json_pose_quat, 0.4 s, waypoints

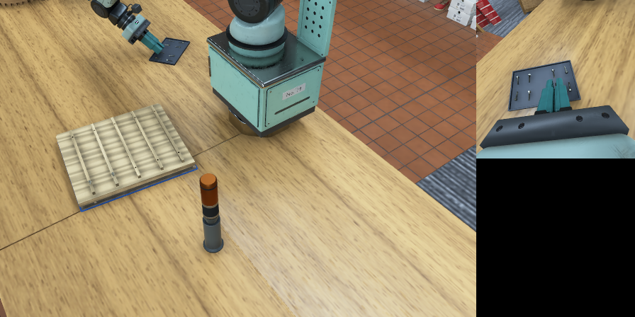R 98 -460 29, -47 63 -62, 80 60 0, 6. Camera 645 818 912, -39 -57 -73, -82 57 -1
{"arm": {"position": [0.098, -0.460, 0.029], "rotation": [0.389, -0.401, -0.806, -0.196], "gripper": 0.006}}

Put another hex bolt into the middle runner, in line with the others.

{"arm": {"position": [0.177, -0.333, 0.080], "rotation": [0.204, -0.331, -0.901, -0.194], "gripper": 0.000}}
